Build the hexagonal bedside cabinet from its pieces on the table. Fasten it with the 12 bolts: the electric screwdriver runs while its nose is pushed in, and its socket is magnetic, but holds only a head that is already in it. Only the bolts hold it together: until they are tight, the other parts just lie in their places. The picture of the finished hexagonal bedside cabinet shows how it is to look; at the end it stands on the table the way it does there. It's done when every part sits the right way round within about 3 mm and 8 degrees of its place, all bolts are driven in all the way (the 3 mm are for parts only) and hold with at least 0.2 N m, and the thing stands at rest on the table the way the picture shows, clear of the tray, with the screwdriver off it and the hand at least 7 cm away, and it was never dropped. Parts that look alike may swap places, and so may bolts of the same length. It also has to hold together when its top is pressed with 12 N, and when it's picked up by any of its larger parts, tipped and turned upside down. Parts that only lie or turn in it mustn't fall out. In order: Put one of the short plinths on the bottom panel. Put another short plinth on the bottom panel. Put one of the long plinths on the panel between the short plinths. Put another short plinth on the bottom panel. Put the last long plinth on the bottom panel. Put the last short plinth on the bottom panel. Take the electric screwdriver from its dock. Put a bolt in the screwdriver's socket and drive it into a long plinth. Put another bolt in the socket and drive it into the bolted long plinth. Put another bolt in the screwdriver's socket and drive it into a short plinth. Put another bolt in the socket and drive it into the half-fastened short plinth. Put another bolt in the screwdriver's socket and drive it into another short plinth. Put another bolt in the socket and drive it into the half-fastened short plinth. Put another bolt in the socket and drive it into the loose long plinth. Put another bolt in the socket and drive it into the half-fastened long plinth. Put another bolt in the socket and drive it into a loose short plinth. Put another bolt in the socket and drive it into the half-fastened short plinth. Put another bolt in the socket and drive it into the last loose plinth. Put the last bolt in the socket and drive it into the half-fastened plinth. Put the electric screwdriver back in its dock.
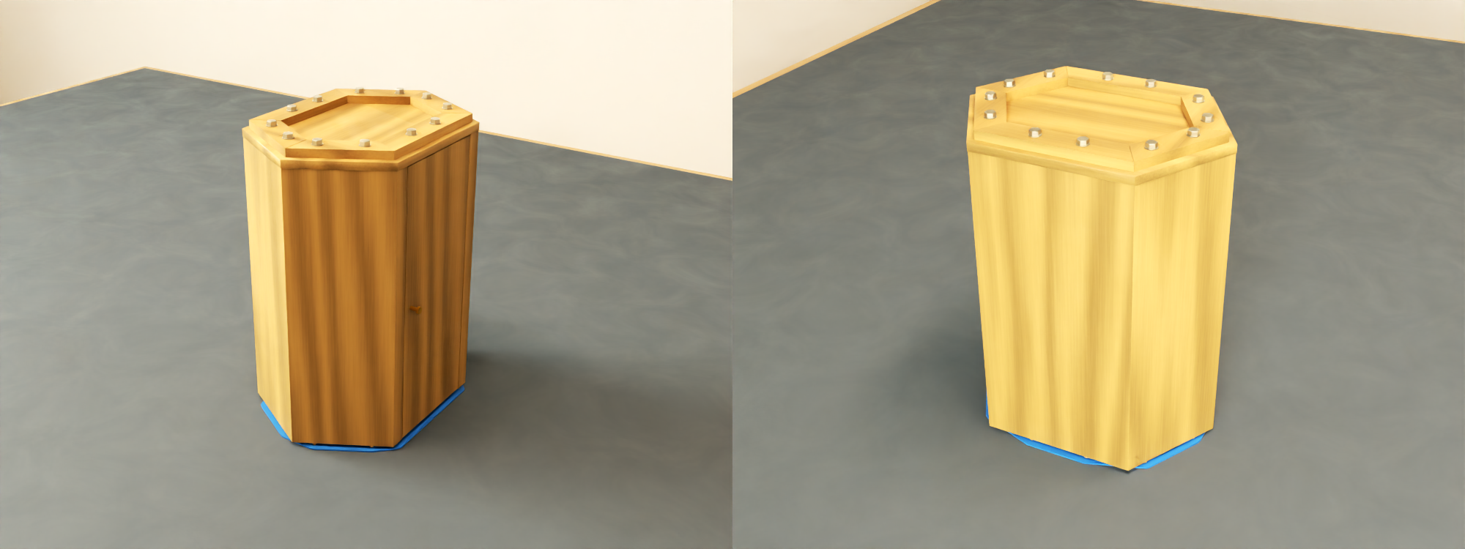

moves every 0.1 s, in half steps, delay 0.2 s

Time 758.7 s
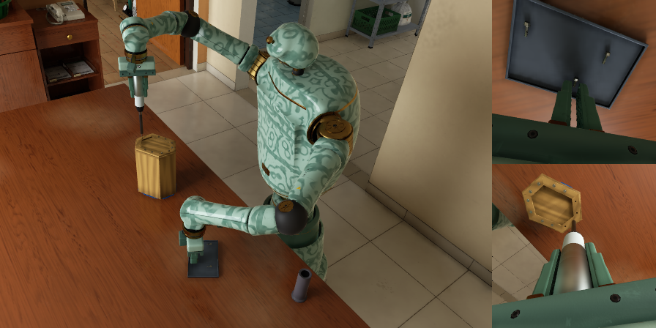C538 R429690574500600500403500475030e463649636 L484780479500600500517500402009e547700453

R502506501 L500504500
R504506501 L500502500
hold
R502504501
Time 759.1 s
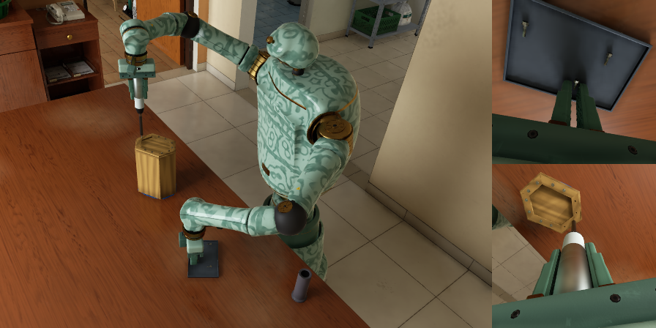C538 R429691574500600500403500475030e463650637 L484781479500600500517500402009e547701454

hold
L500502500500500500497
hold
L500502500
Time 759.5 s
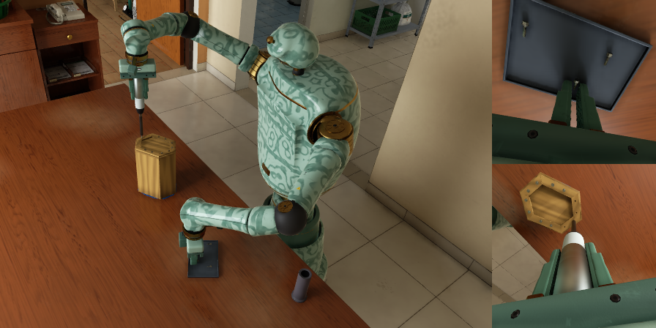C538 R429692574500600500403500475030e463650637 L484781479500600500517500402009e547701454

hold
hold
hold
hold
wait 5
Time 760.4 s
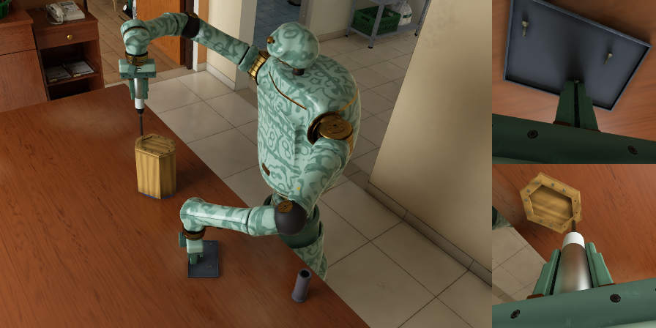C538 R429692574500600500403500475030e463650637 L483781479500600500517500402003e547701454

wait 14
R503502500
hold
R504502498
R504502501
R506502500
hold
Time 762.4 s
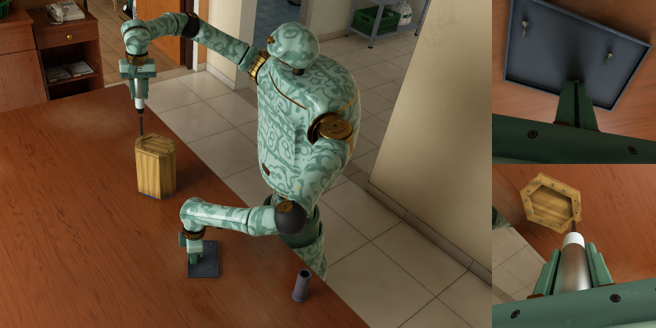C538 R429691574499600500403499475030e463650637 L483781479500600500517500402003e547701454

R504502498
R504502498
hold
hold
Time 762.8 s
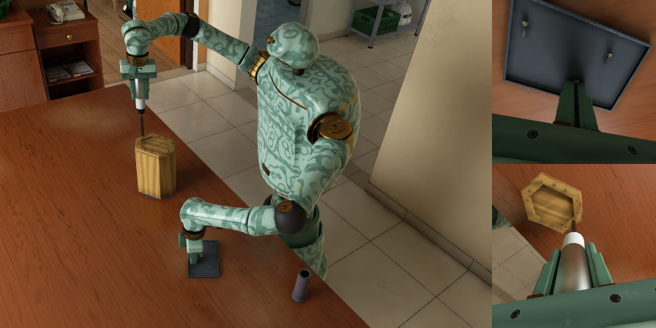C538 R430692574500600500403500475030e463650637 L483781479500600500517500402003e547701454

hold
R500500500
R497500500
hold
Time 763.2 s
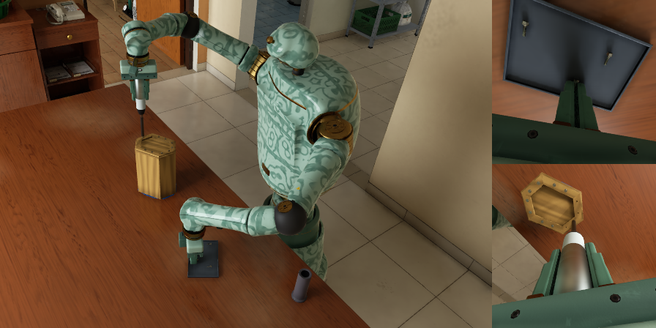C538 R430692574500600500403500475030e463650637 L483781479500600500517500402003e547701454

hold
hold
hold
hold
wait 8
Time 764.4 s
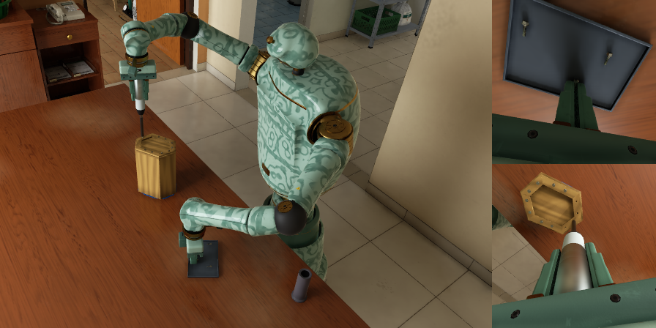C538 R430692574500600500403500475030e463651637 L483781479500600500517500402003e547701454

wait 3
L500500500
R500500500 L500496500
R499504502 L499486502
R500506503 L499470504502498501500
R502506501 L496456507507494501500
R502508501 L489450519518484500500
R501510498 L479448534530470499500
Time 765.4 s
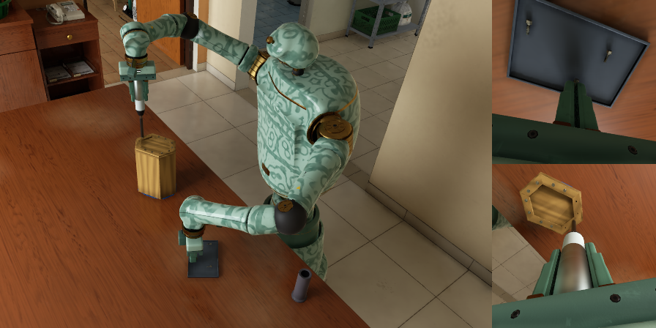C538 R429693574501600500403501475030e462651637 L483778479500600501518501402003e547699453

L472448549540460499500
L468448557547456497500
R500506500 L468450557548456493500
L468450557549458489500
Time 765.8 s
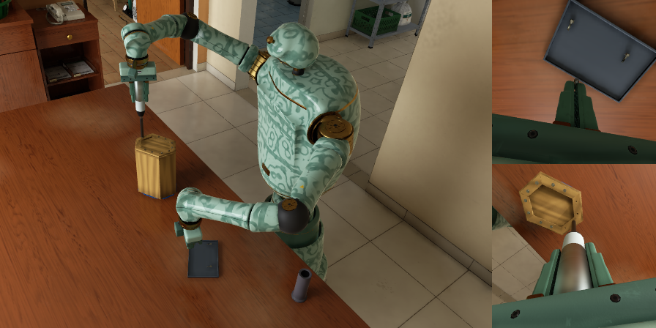C538 R430694574500600500403500475030e462651637 L479768486498598520536519409003e548698453

R502508501 L466448555550458487500
R502508501 L466446555550460484500
L466446555551462480500e487532518
L466446555551464477500
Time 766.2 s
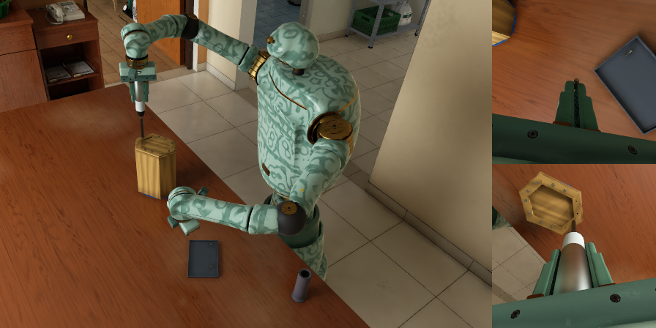C538 R430694574500600500403500475030e462652637 L472757497493586551564543436003e547702454

R500508500 L466448553552468476500
L466446553552472473500
R500508500 L467444551553474469500
L470440548554476467500
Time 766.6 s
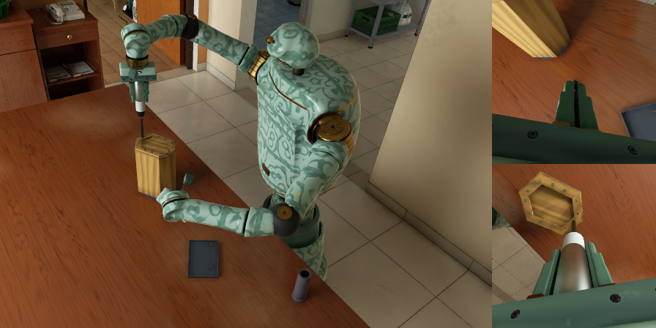C538 R430694574500600500403500475030e462652637 L465746509489563577584548473003e543708458

L470438545552480466500
L468440547552486466500
L467442548551490464500
L470448545547492466500
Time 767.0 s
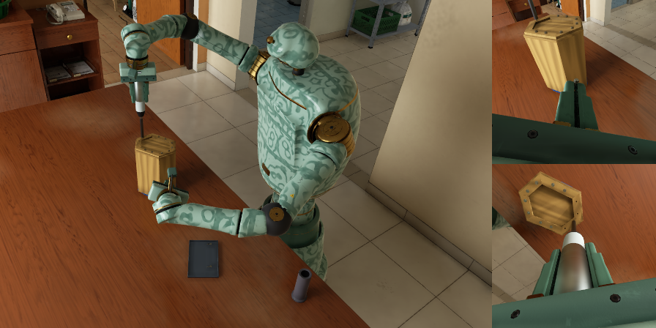C538 R430694574500600500403500475030e462652637 L459733519486533593595530504003e539713464

L477460533538494474500
R501508498 L486472520524496484500
L495486509512496492500
L497494503504498498500
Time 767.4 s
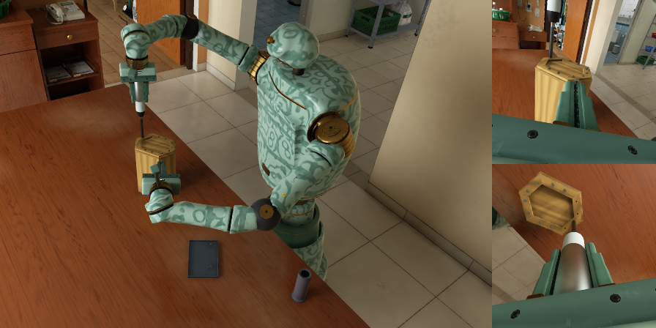C538 R430695574500600500403500475030e462652637 L453722528485505599599503515003e533717472

R500506500 L500500500
hold
R500508500
R500508500
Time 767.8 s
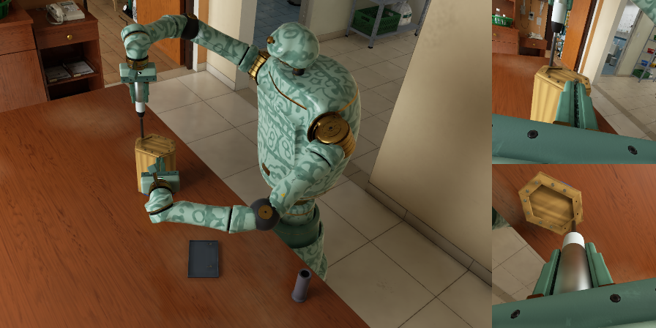C538 R430695574500600500403500475030e462652637 L452720529483500599599499517003e533718473

hold
hold
R502508501
hold
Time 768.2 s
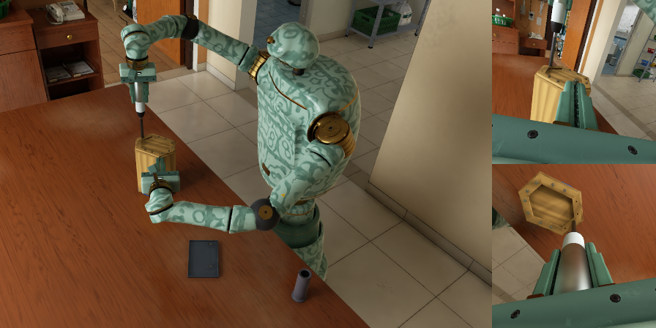C538 R430695574500600500403500475030e462652637 L452720529483500599599499517003e533719473

hold
R500508500
hold
hold
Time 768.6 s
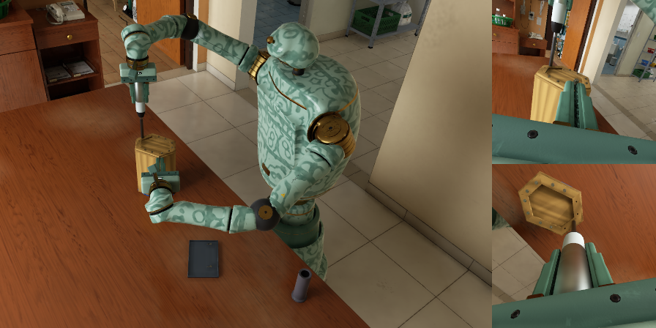C538 R430695574500600500403500475030e462652638 L452720529483500599599499517003e533719473

hold
R499508502
hold
hold
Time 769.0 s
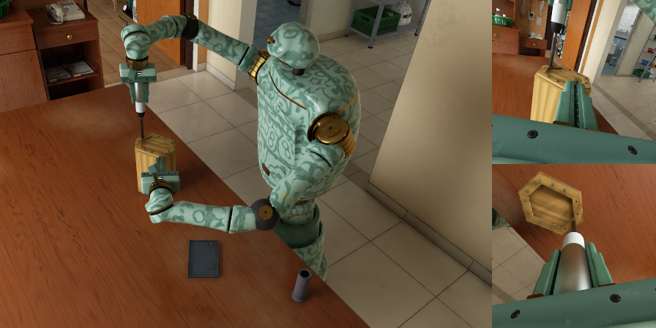C538 R430695574500600500403500475030e462652637 L452720529483500599599499517003e533719473

R500508500
R500510500
hold
hold
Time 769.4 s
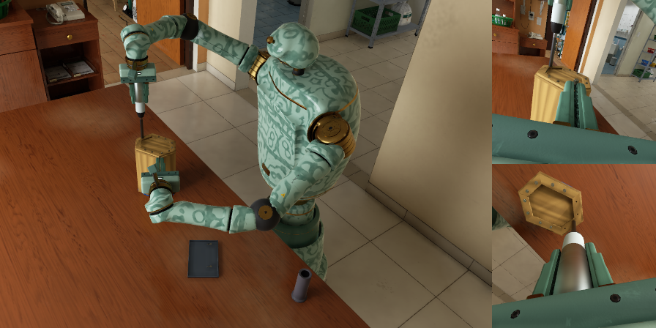C538 R429695574501600500403501475030e462652637 L452720529483500599599499517003e533719473

hold
hold
hold
hold
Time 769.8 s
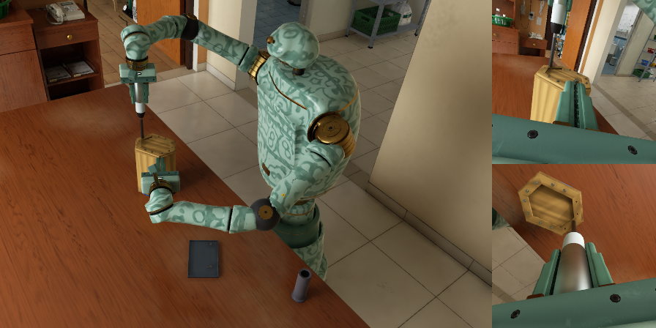C538 R430695574500600500403500475030e462652637 L452720529483500599599499517003e533719473

hold
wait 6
R500506500
R500498500
R500488500
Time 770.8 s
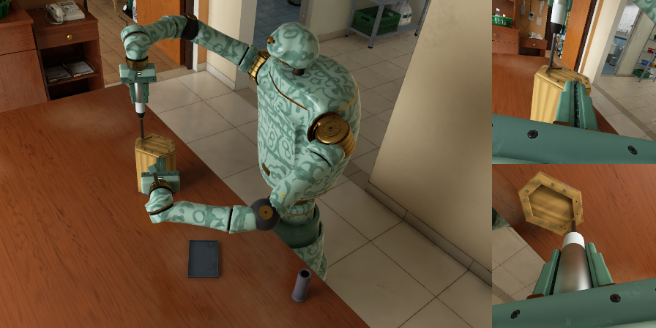C538 R430695574500600500403500475030e462652637 L452720529483500599599499517003e533719473

R500474500
R502456501
R503436500 L502496507
R504430498 L500496516
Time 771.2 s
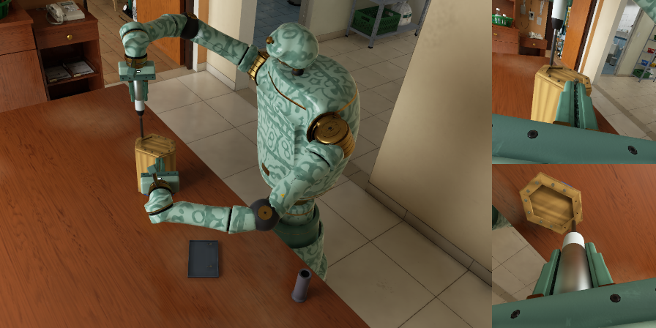C538 R429692574501600500403501475030e462651637 L451721529483500599599499517003e533719473

R509436492 L497500529
R518450481 L495502543
R532470472 L495502553
R542484462 L495502556
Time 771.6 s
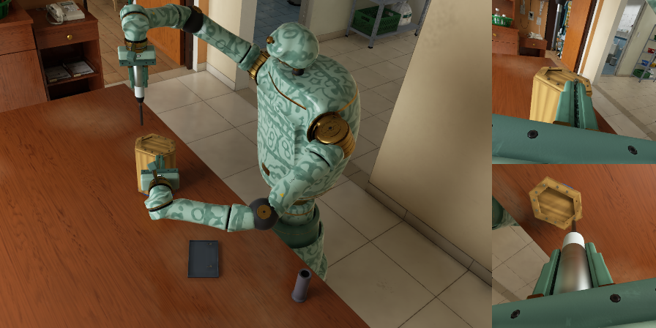C538 R430679573501600500403501475030e466644633 L451720534483500599599499517003e532719474

R550490456 L493502557
R552490454 L490500555
R549492455 L491500550
R542496457 L493502546
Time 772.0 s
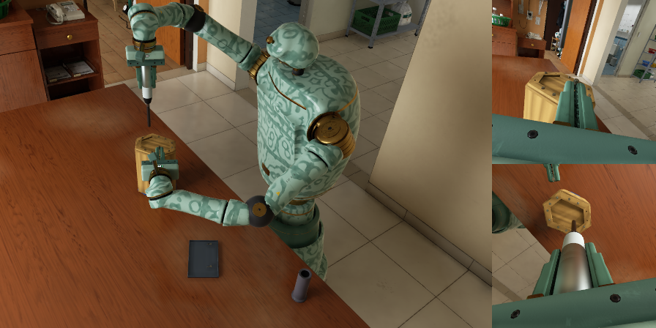C538 R439676565500600500403500475030e468641629 L449721545484500599599499516003e530721479

R531498466 L494502535
R521496478 L499500523
R511494491 L501498511
hold
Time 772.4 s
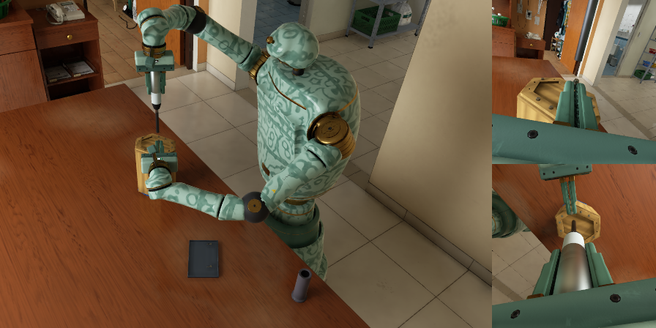C538 R447675556500600500403500475030e469640623 L447721554483500599599499517003e527722484

hold
hold
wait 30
L500492506
L501482508
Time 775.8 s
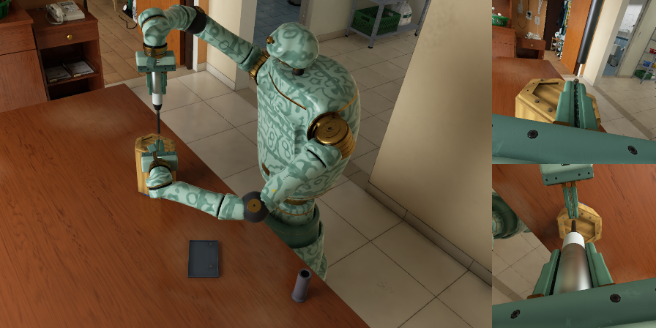C538 R447675556500600500403500475030e469640622 L447721555483500599599499517003e527722484

L501478508
L500482506
L502486501
L502488501
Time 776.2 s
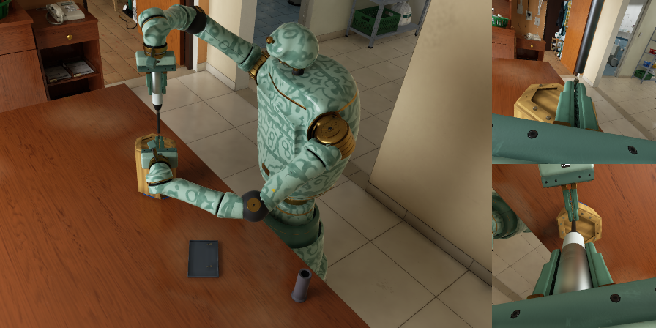C538 R447675556500600500403500475030e469640622 L447718556483500599599499517003e527722484

L502488501
L503490503
L503490500
L502488501
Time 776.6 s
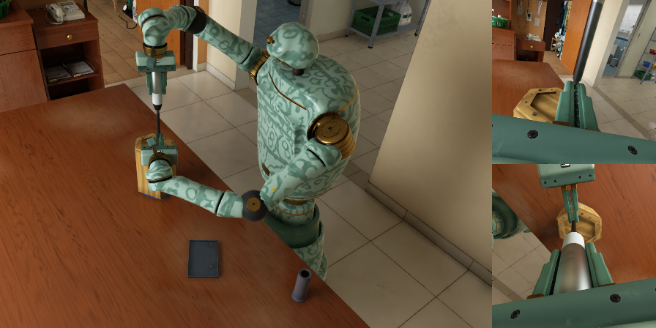C538 R447675556500600500403500475030e469640622 L447716556483500599599499517003e526721484

L500488500
L502486501500500500496
hold
hold
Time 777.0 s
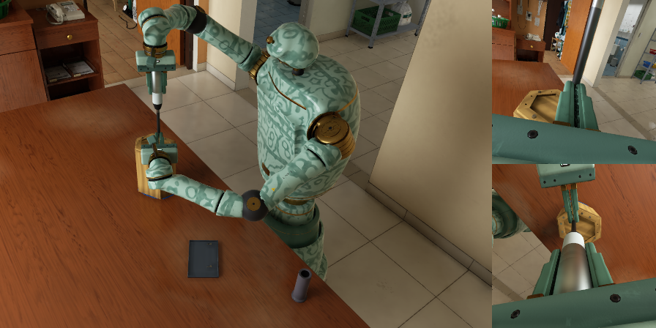C538 R447674556500600500403500475030e469639622 L447715556483500599599499517003e526720484

L500496500502500501509
L500500500
L502502501
L503502503
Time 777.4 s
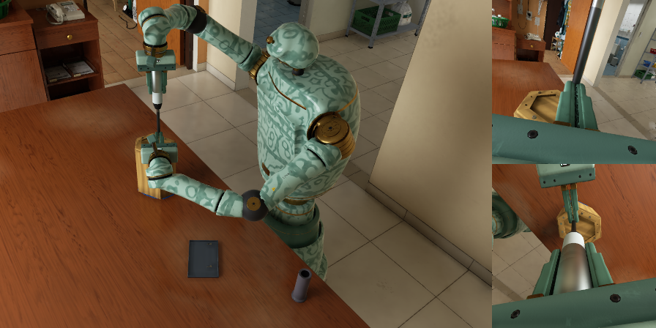C538 R447674556500600500403500475030e469639622 L447714556483501599599499517002e526720483

L503502503
hold
hold
hold
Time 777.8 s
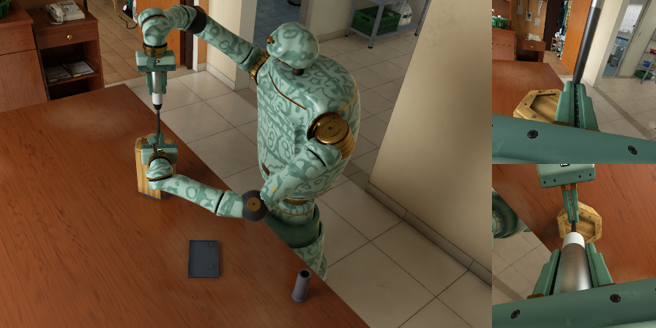C538 R447675556500600500403501475030e469639622 L447715556483500599599499517003e526720484

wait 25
L502498501500500500514
L502498501500500500512
hold
hold
L504500493
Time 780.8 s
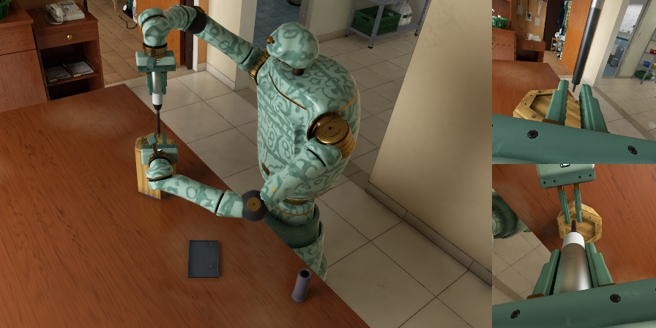C538 R447675556500600500403500475030e469640622 L447715556483500599599499517017e526720484

L504498480
L508500460
L513502435
R500498503 L519508422493502505497
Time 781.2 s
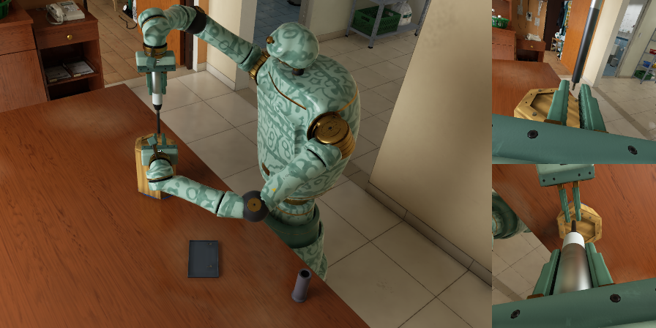C538 R447675556500600500403500475030e469640622 L448715555483500599599499517015e527720483

R496500507 L525514421483504514496
R490502521 L531524429471506522500
R484506531 L540536437459506530497
R481508541e490514533 L545544441452510535500
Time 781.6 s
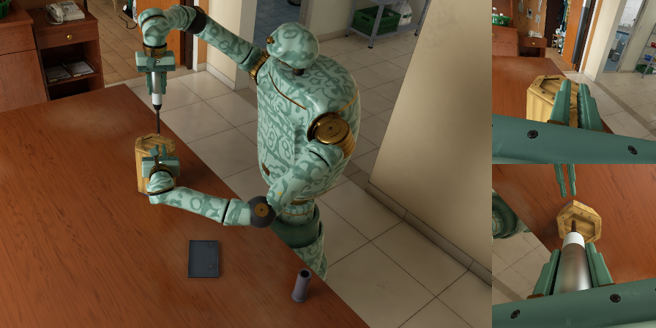C538 R447675556500600500403500475030e469640623 L451717539484505599599504516011e531718475

R478508544 L543546440450514534504
R476508547 L542548438449516533500
R476508550 L544550438449520533500
R477508552 L546552439450522531500
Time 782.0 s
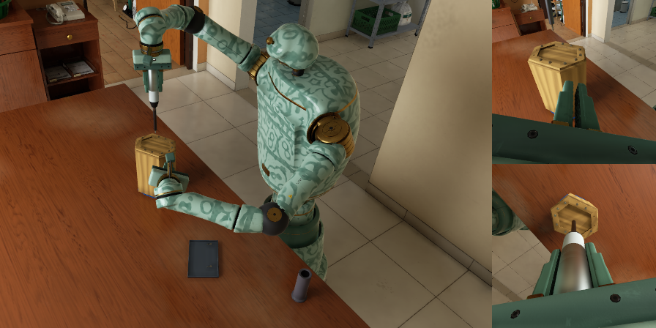C538 R443677564500600500403500475030e467642629 L459726526486532594595530504008e539713464

R473508551 L546552439451526530500
R475510542 L547550438451530527500
R483514530 L549548436451532524500
R493518518 L546546437452532522500
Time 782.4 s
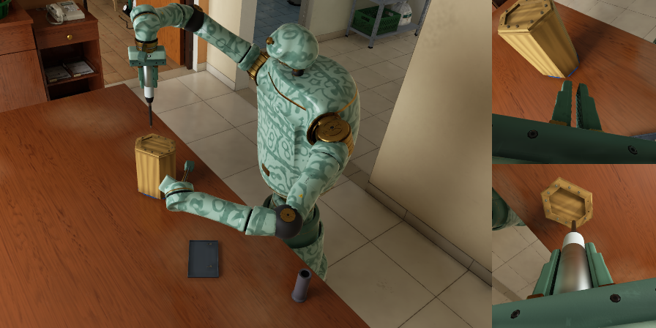C538 R437680575500600500403500475030e466644638 L468737513488561579584548476008e546707456

R499522510 L543548437452534520500
R503518503 L542546438453538515500
L543542437453540513500
L544540435454540508500
